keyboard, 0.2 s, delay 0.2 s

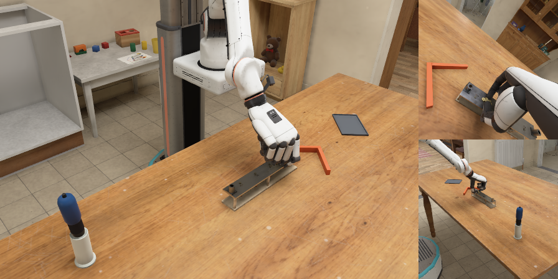R 211 670 896, 1 100 0, 69 -1 -72, 0, tips 25 51 154, 26 79 157, 9 64 89, -14 61 80, -31 60 72. Base. Camera 717, 1 55 84, 100 -1 0

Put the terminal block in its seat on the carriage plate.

> d1 index 0 -2 0
